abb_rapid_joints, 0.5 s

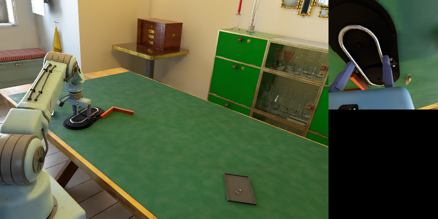R joints -45 68 9 54 -29 70 9, 509 516 32, -1 0 -100, -43 90 0, 69. Torso joints 492. Base. Camera -91 -594 640, 69 59 -42, 68 -73 8
MoveAbsJ [-45.3,68.0,9.0,53.8,-28.8,69.5,9.1], vmax, fine, tool0;
g_MoveTo 69.0;
Set_torso [492.0];
Set_base [0.0,0.0,0.0];

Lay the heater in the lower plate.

MoveAbsJ [-45.3,68.7,9.1,53.7,-28.8,69.0,8.9], vmax, fine, tool0;
g_MoveTo 60.0;
Set_base [0.0,-0.1,0.0];
